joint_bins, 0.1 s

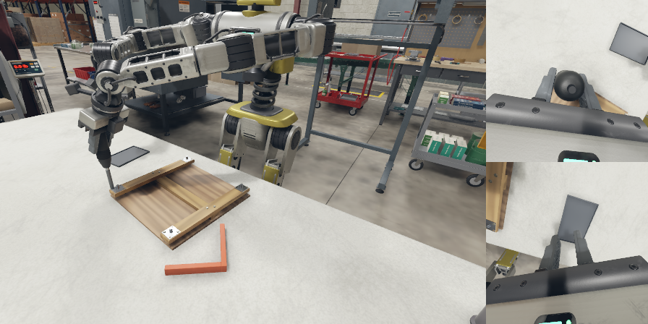R joints 65 65 -73 108 79 -87 6, 410 -311 172, 0 0 -100, 58 -82 0, 24. L joints 83 -15 -103 31 112 -57 -36, 566 -146 174, 11 -42 -90, -97 -26 0, 36. Torso joints 459. Base. Camera 857 522 481, -73 -49 -48, -58 82 4

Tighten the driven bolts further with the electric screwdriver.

128 128 128 128 128 128 128 55 128 128 128 128 128 128 128 60 128 128 128 128
